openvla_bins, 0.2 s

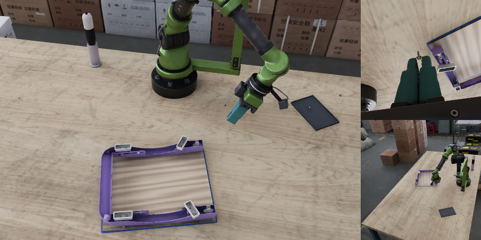R 157 -8 1187, -47 65 59, -16 60 -79, 6. Camera 961, 0 -70 -71

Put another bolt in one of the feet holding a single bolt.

97 136 121 129 129 151 11
